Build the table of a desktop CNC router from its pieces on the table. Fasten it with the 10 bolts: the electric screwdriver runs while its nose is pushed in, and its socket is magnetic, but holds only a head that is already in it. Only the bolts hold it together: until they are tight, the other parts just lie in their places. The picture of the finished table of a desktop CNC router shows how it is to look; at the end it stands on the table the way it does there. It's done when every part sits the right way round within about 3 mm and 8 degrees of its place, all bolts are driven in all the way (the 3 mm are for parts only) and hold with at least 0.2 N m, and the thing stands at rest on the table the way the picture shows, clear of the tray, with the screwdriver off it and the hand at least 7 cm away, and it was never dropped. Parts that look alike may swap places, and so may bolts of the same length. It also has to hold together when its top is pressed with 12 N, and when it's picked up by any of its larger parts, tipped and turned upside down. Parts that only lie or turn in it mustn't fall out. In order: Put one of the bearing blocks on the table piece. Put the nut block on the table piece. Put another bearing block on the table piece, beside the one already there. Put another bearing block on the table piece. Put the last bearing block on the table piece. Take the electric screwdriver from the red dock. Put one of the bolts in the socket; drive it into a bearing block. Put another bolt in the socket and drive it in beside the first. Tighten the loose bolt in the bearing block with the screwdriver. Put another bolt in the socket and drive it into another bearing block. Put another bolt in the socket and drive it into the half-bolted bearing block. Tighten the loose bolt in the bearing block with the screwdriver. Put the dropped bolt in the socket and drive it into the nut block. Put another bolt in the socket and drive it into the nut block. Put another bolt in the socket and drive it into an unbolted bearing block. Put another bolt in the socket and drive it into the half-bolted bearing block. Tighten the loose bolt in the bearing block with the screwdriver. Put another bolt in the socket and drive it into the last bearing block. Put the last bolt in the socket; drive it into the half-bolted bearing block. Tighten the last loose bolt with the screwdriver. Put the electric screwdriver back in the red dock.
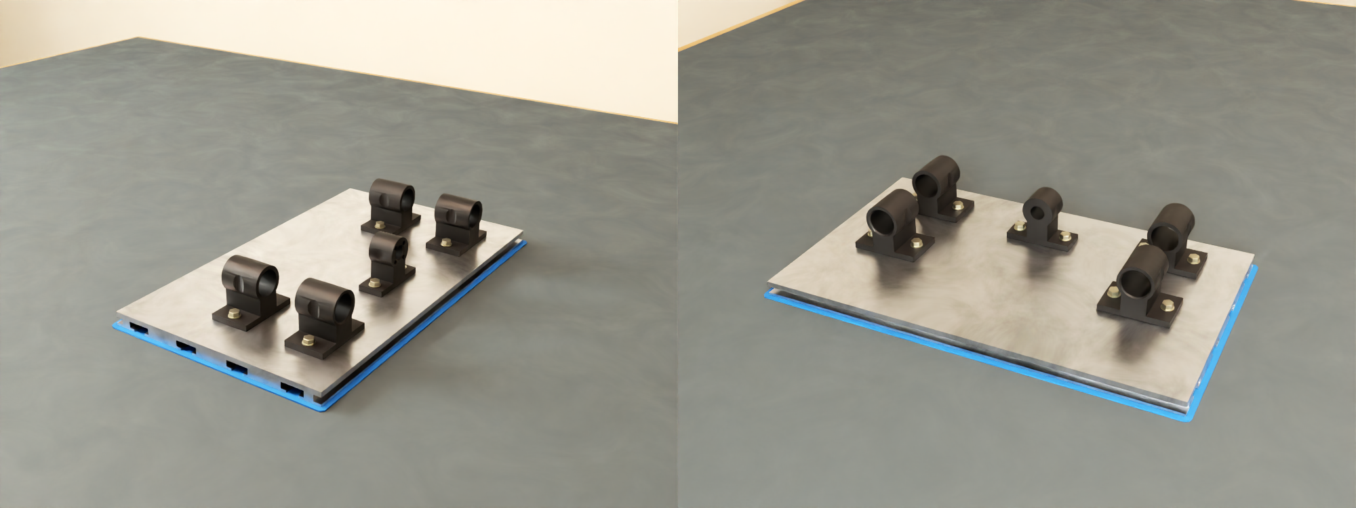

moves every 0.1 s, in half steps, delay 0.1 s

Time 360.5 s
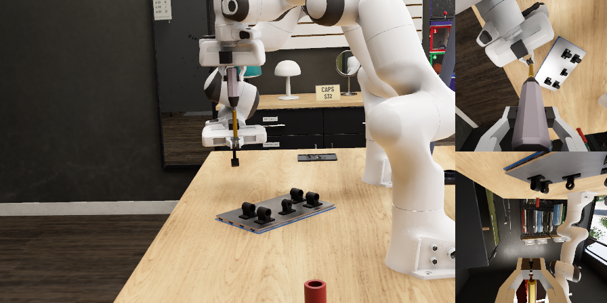C513 R503610747506521402600500506003e573505784 L503561748500600500591500459033e573507650

L500506498
L500506498
L500506500
L500504500
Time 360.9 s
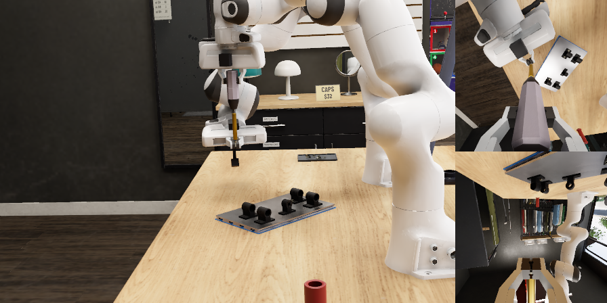C513 R503610747506521402600500506003e573505784 L503563747500600500591500459033e573506650

hold
L500502500500498500500
L500500500500484500500
L500500500500470500500
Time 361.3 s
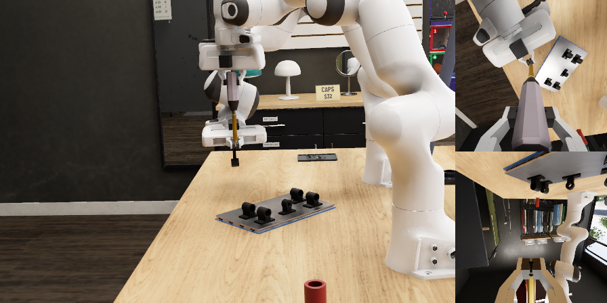C513 R503610747506521403600500506003e573505784 L503564747500600500593500464033e573506650

L500498500500464500500
L500498500500462500500
L500498500500462500500
L500498500500462500500
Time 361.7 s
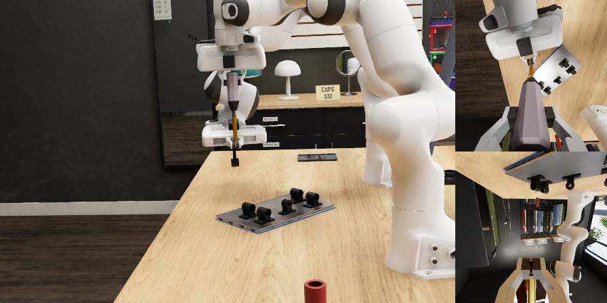C513 R503610747506521402600500506003e573505784 L503564747500600500600500491033e573506650

L500498500500462500500
L500498500500462500500
L500498500498462500500
L500498500500462500500
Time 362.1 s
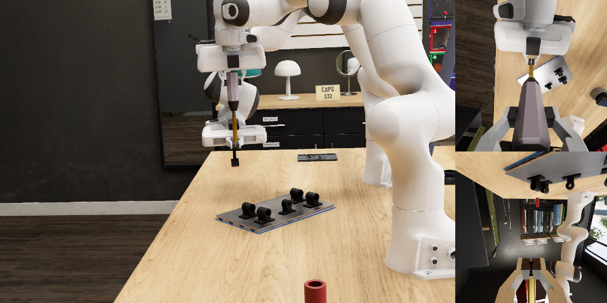C513 R503610747506521402600500506003e573505784 L503564747500600500598500520033e574506650

L500500500500462500500
L500500500500462500500
L500500502500462500500
L500500500500462500500
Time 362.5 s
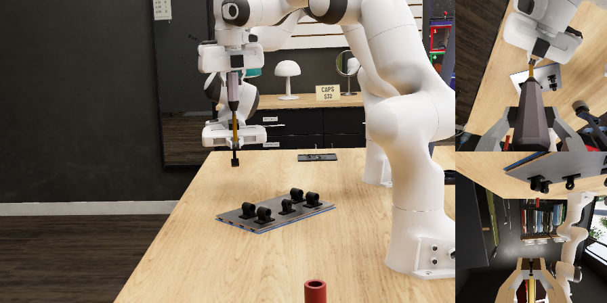C513 R503610747506521403600500506003e573505784 L503564747500600500588500548033e574506651

L500500500500462500500
R500498500 L500500500500464500500
L500500500500478500500
hold
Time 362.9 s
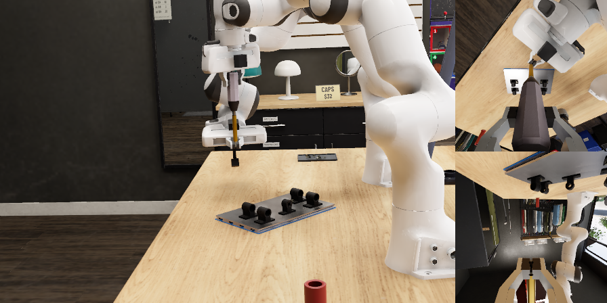C513 R503610747506522403600500506003e573505784 L502564747500600500574500567033e575506651

hold
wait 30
R500500500500500500519
hold
hold
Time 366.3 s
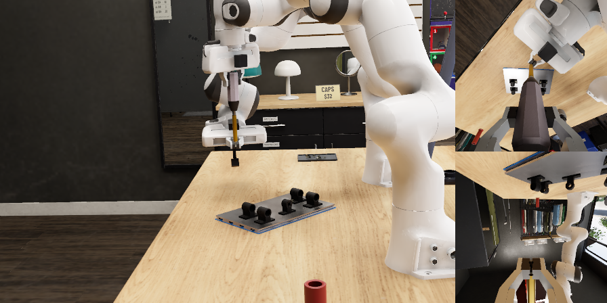C513 R503610747506522403600500506003e573505784 L502564747500600500574500567033e575506651

hold
hold
hold
R501500504 L499496496500498500500
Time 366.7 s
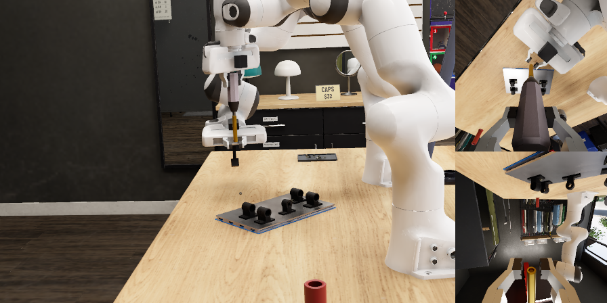C513 R503610747506522403600500506022e573505784 L503564747500600500574500567033e575506651

R499496518 L501496482
R499492541500500500486 L501500459500502500500
R500490571 L505508430500512500500
R503494593502504500500e500500522 L505518410500522500500
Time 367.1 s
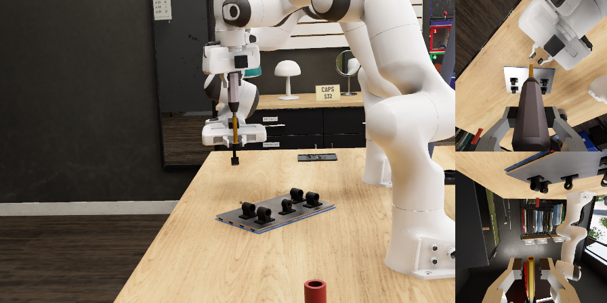C513 R503609751506522403600500506022e573505785 L503565743500600500574500567033e576504648

R509500604508514501500 L505528400500530500500
R513506603516524499500 L507534397500534500500
R516510607524538498500 L507538397500536500500
R518514607530546495500 L505540400500534500500
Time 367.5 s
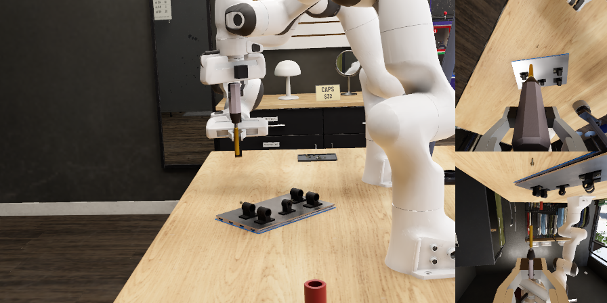C513 R505610775493530405600499493005e579501792 L504572720500600501588500547033e584494631

R518514607533550492500 L504548402500534498500
R518514607533550490500 L505554408498534498500
R518514607533550488500 L505566420498532500500
R522518606532550485500 L506574438500526500500
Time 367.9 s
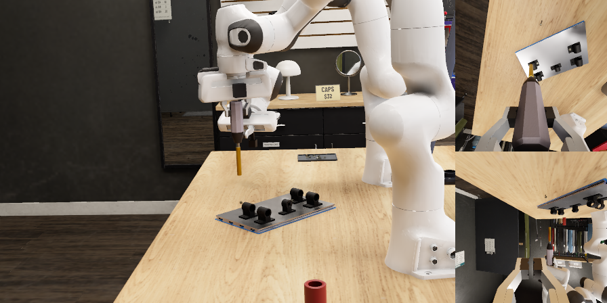C513 R508612794467548419592499462005e590496794 L504581702500600501597500526033e587491624

R528518605529552481500 L504576465500516498500
R534518606527552479500 L502566489
R540516605524550476500 L502550502
R543516600524550474500 L500532500
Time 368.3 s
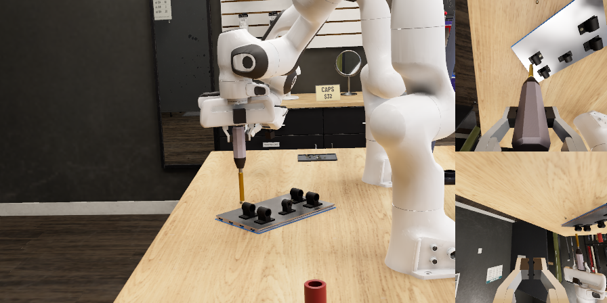C513 R515616820448569450569499427005e602492797 L505598694501600500599499513033e584492625

R549516597522552472500 L500514500
R554516594519552470500
R562516593515550469500
R567516588513550467500
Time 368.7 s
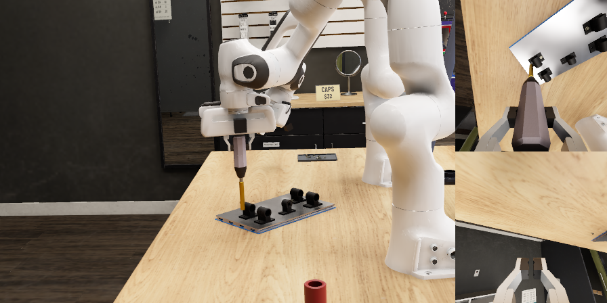C513 R527620840451585479537499407005e605491798 L505602694501600500599499513033e584492626

R571518585509550466500
R572518581507550466500
R576522579505550467500
R578524576501550467500
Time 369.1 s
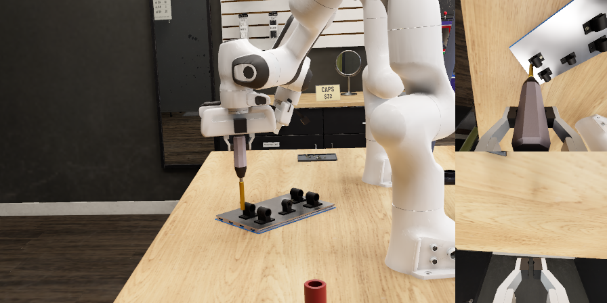C513 R542623858470595498501498400005e604492800 L505601694501600500599499513033e584492626

R577532572497550468500e457514509
R572538569495548468500
R561554561495540472500
R551568550495532481500
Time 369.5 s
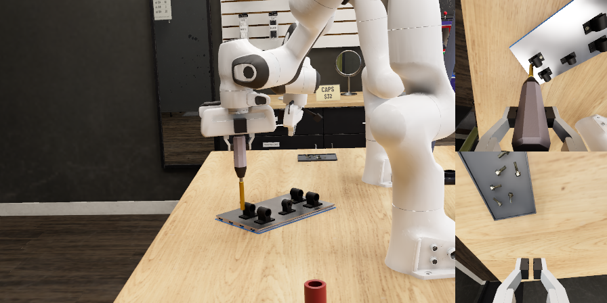C513 R558630873493600501465499406005e590497803 L506601694501600500599499513033e584492626

R529574528496518488500
R512568512
R500552502
R500534500502500500500
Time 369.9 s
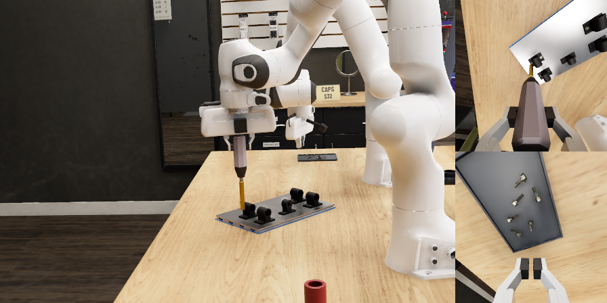C513 R564644878500600499455499411005e579505808 L506601694501600500599499513033e584492626

R498516498
hold
hold
hold
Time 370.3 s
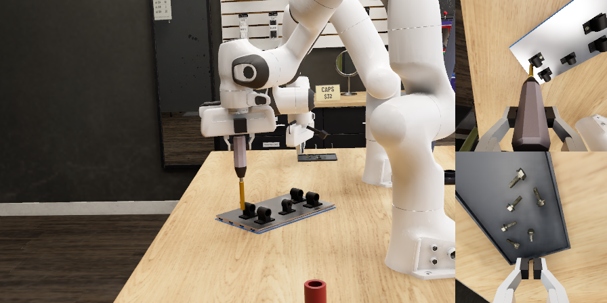C513 R563648878500600500455500411005e575508810 L505601694501600500599499513033e584492626

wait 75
R500504500 L500500502
R500508500500496500500 L503502506
R500512498 L503504506
R500510498 L503504504
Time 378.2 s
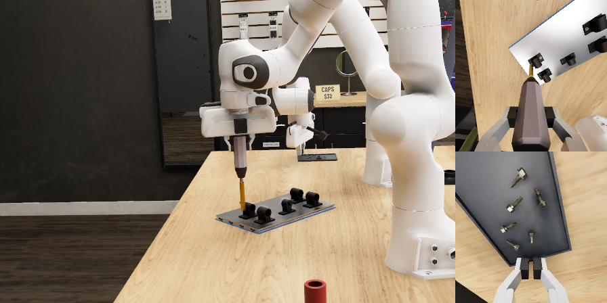C513 R563650878500600500456500410005e575509811 L506602695501600500599499513033e583493626

R502508500 L500504502
R502504502 L500502502
R504504497 L500500500
R507502495
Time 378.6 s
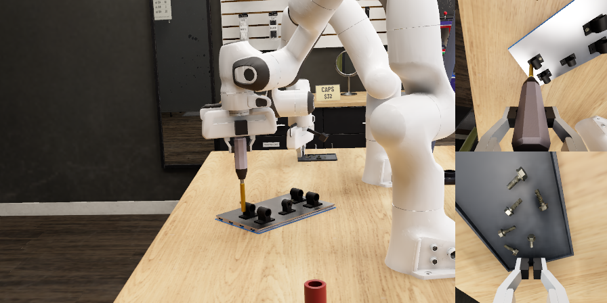C513 R564651877500600500456500410005e574509812 L506603695501600500599499513033e583493627

R511500494 L500500500
R513498496
R513500494
R513500494 L500500500
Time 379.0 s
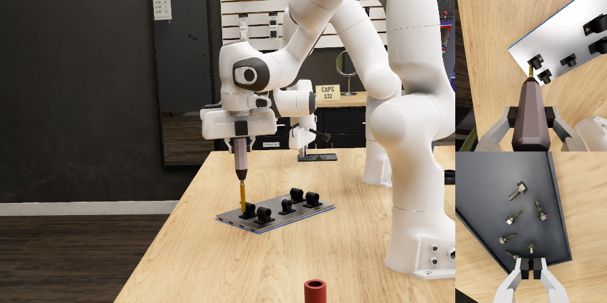C513 R566651876500600500456500410005e575508812 L506603695501600500599499513033e583493627

R511500494
R513500496 L500502500
R511502494
R511500492
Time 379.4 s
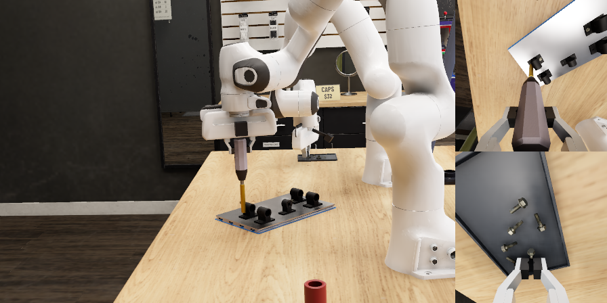C513 R569651875500600500456500410005e576508813 L506604695501600500599499513033e583493627

R507500493
R507500495
R505500493
R505500493
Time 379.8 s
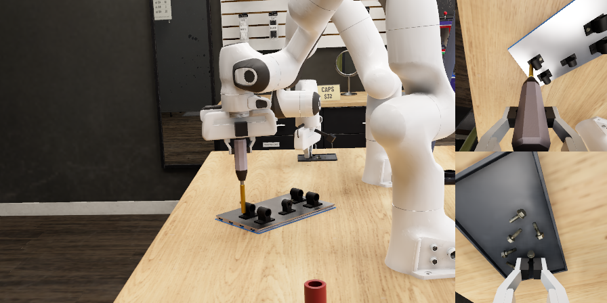C513 R571651873500600500456500410005e577507813 L506604695501600500599499513033e583493627

R503500495
R500498500
hold
hold
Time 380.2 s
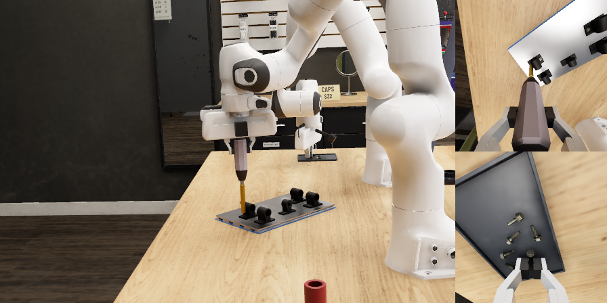C513 R571651873500600500456500410005e578507812 L506604695501600500599499513033e583493627

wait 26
R500500500500500500505
R500500500500502500500 L500500500
R500500502500508500500 L502502500
L502504500
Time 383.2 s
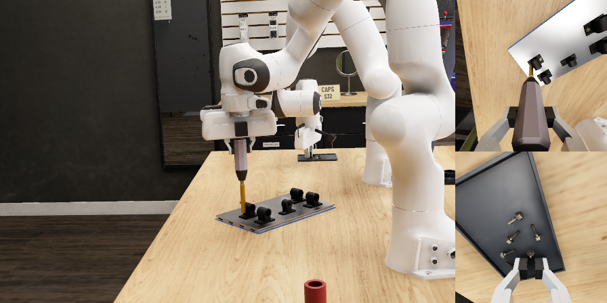C513 R571651873500600500456500410010e578507812 L506604695501600500599499513033e583493627

L500502500
R500502500
R500504500 L500500500
R500506500
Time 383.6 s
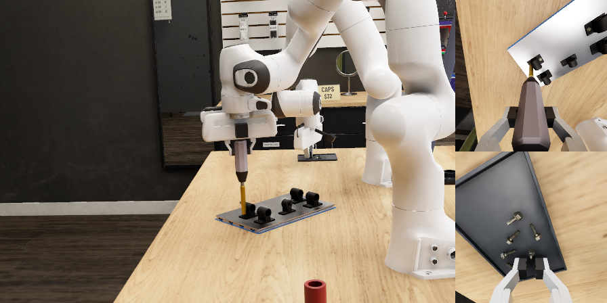C513 R571651873500600500453500412010e577507812 L506605695501600500599499513033e582493628

R500504500 L500500500
R500504500 L500500500
hold
L500500500
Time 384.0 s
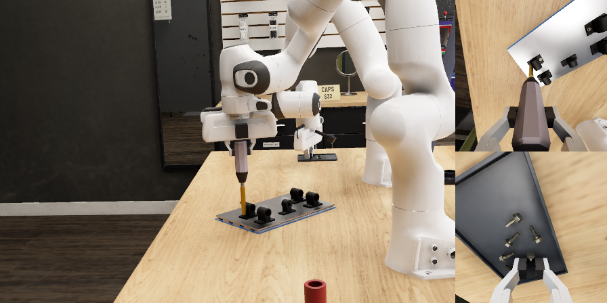C513 R571652873500600500453500412010e577508813 L506606695501600500599499513033e582493628

L498500500
hold
hold
hold
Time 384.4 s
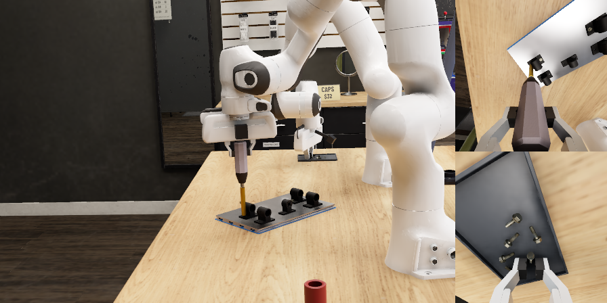C513 R571652873500600500453500412010e577508813 L506606695501600500599499513033e582493628

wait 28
R500500500500500500490 L500500500
L500504500
L502506500
L502504500
L500502500
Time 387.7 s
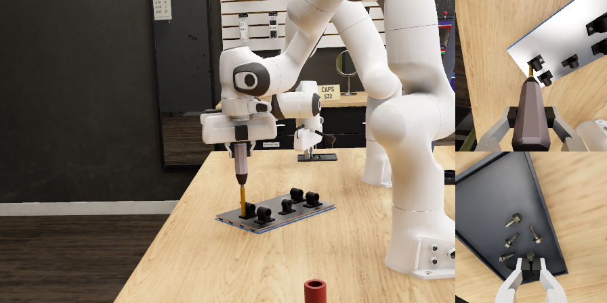C513 R571652873500600500453500412003e577508813 L506607695501600500599499513033e582494628

hold
R500490500 L500502500
R500472500
R496446499500502498500 L500504500
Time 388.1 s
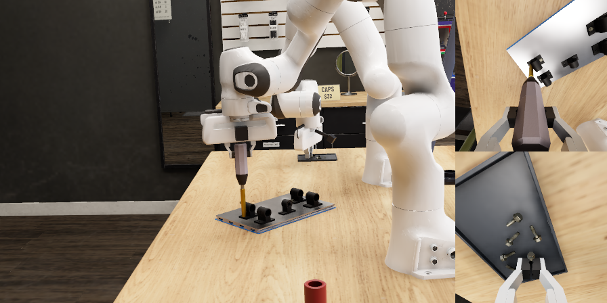C513 R571650873500600500453500412003e579506812 L506607695501600500599499513033e582494629

R490422491497506494500
R474414478492512491500e556452434
R457424461489522484500 L500504500500500502500
R442440447484528476500
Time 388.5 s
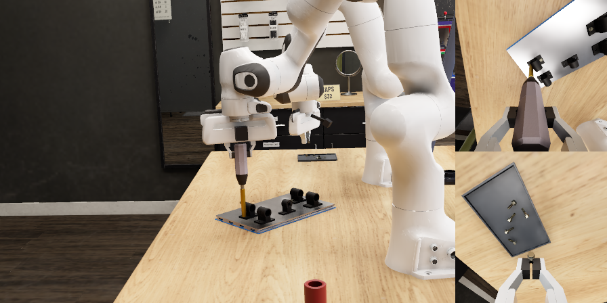C513 R566633869506600495445499417003e589496799 L506607695501600500599499513033e582494629

R431452439481530473500 L502504498
R422462434477532473500 L502504498
R417472431475532474500
R417480427474534476500
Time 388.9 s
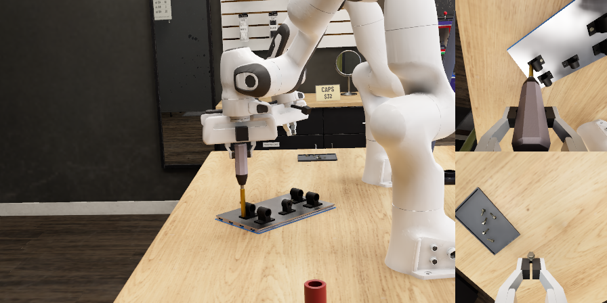C513 R550625856521595477426500432003e587497792 L506607695500600500599500513033e582494629

R416484423472534478500 L500506500
R421486418471534483500
R427486413469534485500e458526491
R432486410467534485500
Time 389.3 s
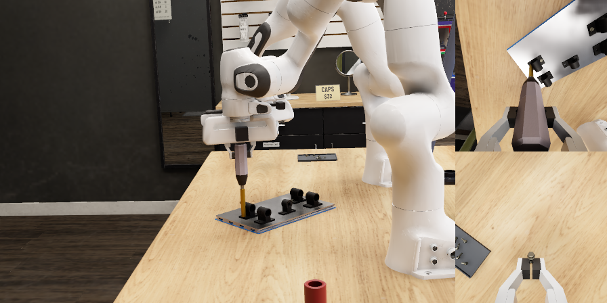C513 R534621839525585454412501453003e578502789 L506607695500600500599500513033e582494629

R439488405467534487500
R447488401466536490500
R452486396464536492500
R456484396464534494500
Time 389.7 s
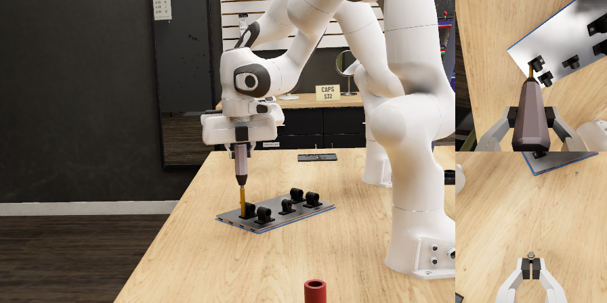C513 R524619822519572433404501473003e575504788 L506607695500600500599500513033e582494629

R464484393465534496500e507494493 L502506500
R470484392465536498500
R476484391465536500500 L500508498
R478484390466536502500
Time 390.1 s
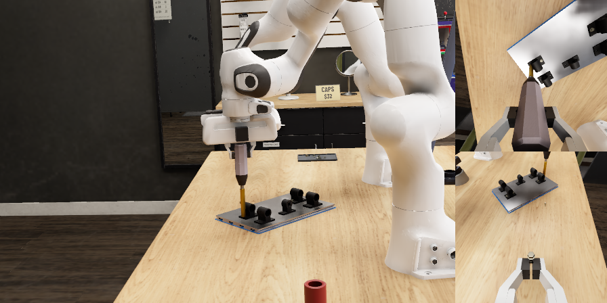C513 R516615796500550413400501501003e578502787 L506607695500600500599500513033e582494629

R478486390466536504500
R476486391466536506500 L502506500
R474486391469534507500
R474490393475528508500e508496474
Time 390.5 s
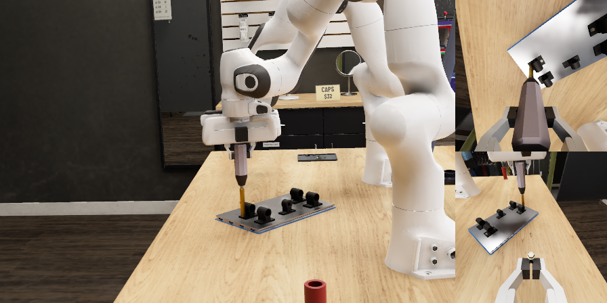C513 R511612773476528407403501525003e582499785 L506608695500600501599500513033e582494629

R475494397483520507500 L502508498
R474496405490512504500
R474498417 L502510498
R477498433 L500506500
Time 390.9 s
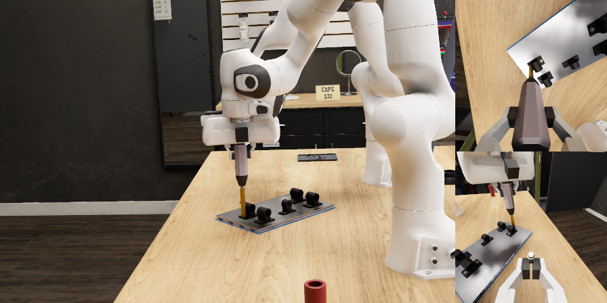C513 R505611754466520408406501534003e583499779 L506608695500600501599500513032e581494629

R482500452
R489502471 L502506498
hold
hold
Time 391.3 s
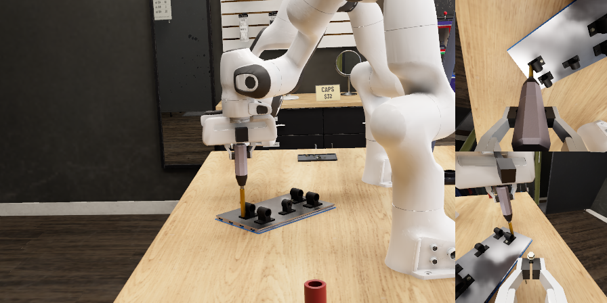C513 R503611747466520408406500535003e583499777 L506608695500600501599500513033e582494629

R498500500
hold
hold
hold
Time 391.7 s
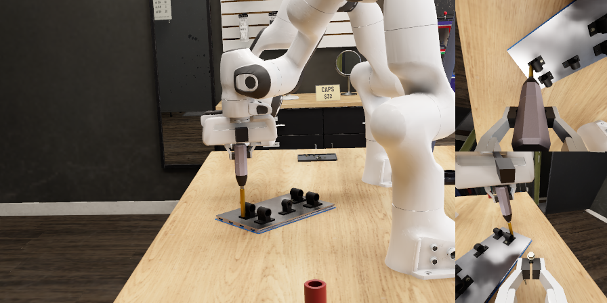C513 R502611747466520408406500535003e583499777 L506608695500600501599500513033e582494629

hold
hold
L500510498
L502508500
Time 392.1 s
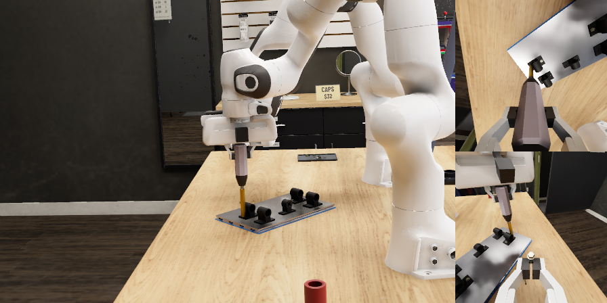C513 R502611747466520408406500535003e583499777 L506608695500600501599500513033e582494629

R500500500498500500500 L502506498
hold
hold
hold
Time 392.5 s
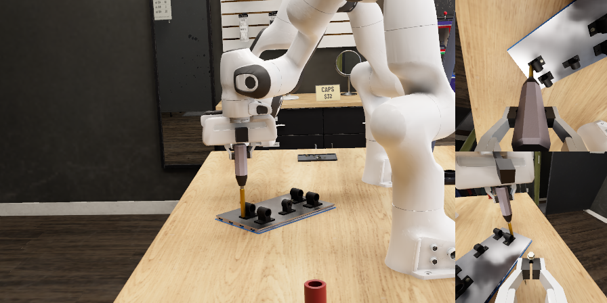C513 R503611747466519408406501535003e583500777 L506608695500600501599500513033e582494629

hold
hold
L502506500
L502502500
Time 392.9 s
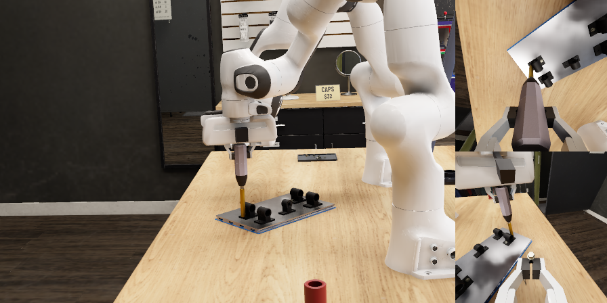C513 R502611747466519408406501535003e582500777 L506608695500600501599500513033e582494629

L502500500
L502498498
hold
L500500498
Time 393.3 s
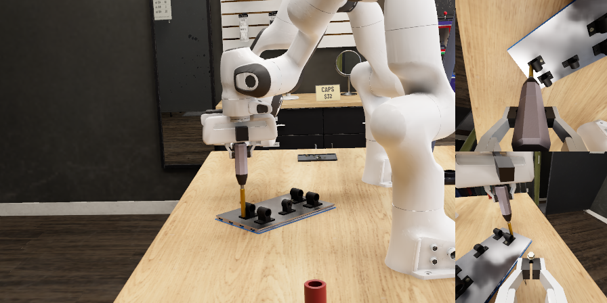C513 R502611747466519408406501535003e582500777 L506607695500600501599500513033e582494628

L500502500
L500504500
L500508500
L500508500
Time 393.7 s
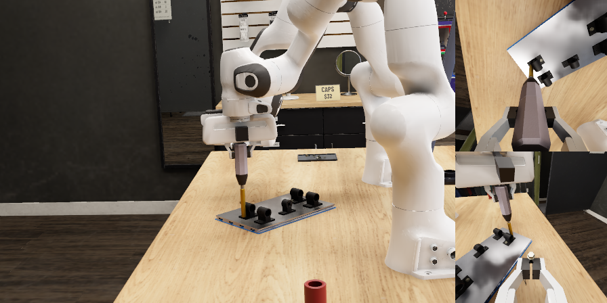C513 R502611747466519408406501535003e582500777 L506607695500600500599500513033e582494628

L500508500
hold
L502508500
L502508500
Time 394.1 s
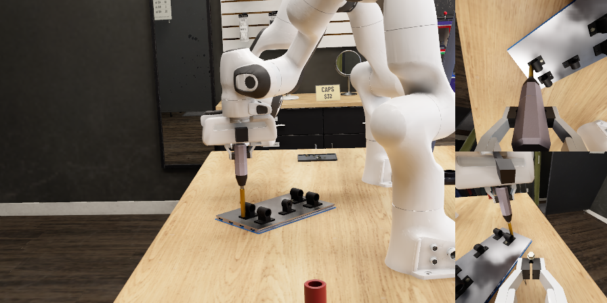C513 R502611747466519408406501535003e583500777 L506608695500600501599500513033e582494629

hold
hold
hold
hold
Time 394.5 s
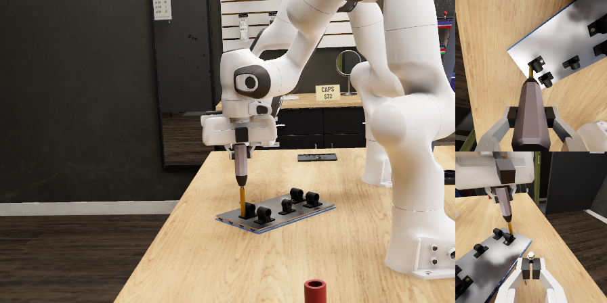C513 R502611747466519408406501535003e583500777 L506608695500600501599500513033e581494629

hold
hold
hold
hold
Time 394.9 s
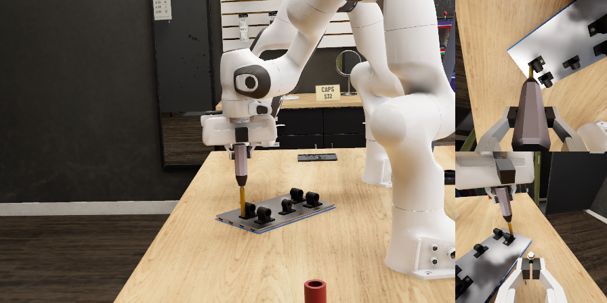C513 R502611747466519408406501535003e583500777 L506608695500600501599500513033e581494629

hold
hold
hold
hold
